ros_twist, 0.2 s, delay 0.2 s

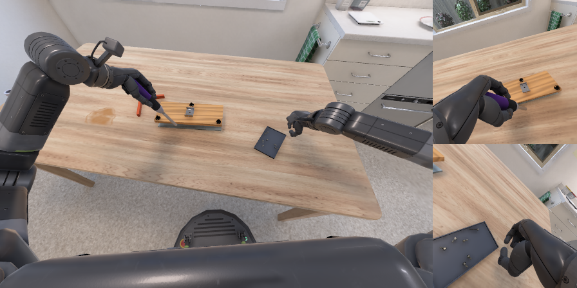R 469 -345 57, 0 0 -100, 99 -11 0, 1, tips 18 35 107, 18 59 107, 6 43 74, -10 40 66, -22 39 59. L 506 192 222, -5 -37 -93, -100 1 5, 22, tips 15 -27 124, 24 -62 125, 7 -66 125, -10 -42 59, -22 -41 51. Base. Head -3 53. Camera 108 -5 556, 53 -4 -85, -6 -100 0

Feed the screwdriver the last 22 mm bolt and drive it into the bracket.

right_twist: {linear: {x: 0.000, y: 0.000, z: 0.000}, angular: {x: 0.00, y: 0.00, z: 0.00}}
right_gripper: {position: 0.001}
right_thumb: {thumb_x: 0.000, thumb_y: 0.000, thumb_z: 0.000}
right_index: {index_x: 0.000, index_y: 0.000, index_z: 0.000}
right_middle: {middle_x: 0.000, middle_y: 0.000, middle_z: 0.000}
right_ring: {ring_x: 0.000, ring_y: 0.000, ring_z: 0.000}
right_little: {little_x: 0.000, little_y: 0.000, little_z: 0.000}
left_twist: {linear: {x: 0.000, y: 0.000, z: 0.000}, angular: {x: 0.00, y: 0.00, z: 0.00}}
left_gripper: {position: 0.007}
left_thumb: {thumb_x: 0.000, thumb_y: 0.000, thumb_z: 0.000}
left_index: {index_x: 0.000, index_y: 0.000, index_z: 0.000}
left_middle: {middle_x: 0.000, middle_y: 0.000, middle_z: 0.000}
left_ring: {ring_x: 0.000, ring_y: 0.000, ring_z: 0.000}
left_little: {little_x: 0.000, little_y: 0.000, little_z: 0.000}
cmd_vel: {linear: {x: 0.000, y: 0.000}, angular: {z: 0.00}}
head: {pan: 0.00, tilt: 0.00}
